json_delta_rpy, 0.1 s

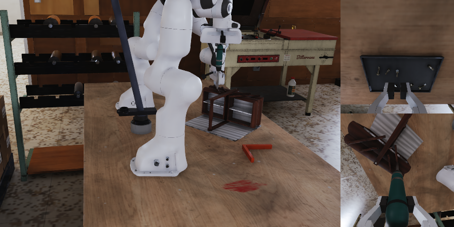R 410 99 368, 0 0 -100, -97 25 0, 30. L 586 580 41, -1 0 -100, 0 100 0, 10. Camera -231 -1581 674, 22 91 -34, 98 -22 3

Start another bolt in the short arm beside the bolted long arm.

{"right": {"grip": 0.00}}
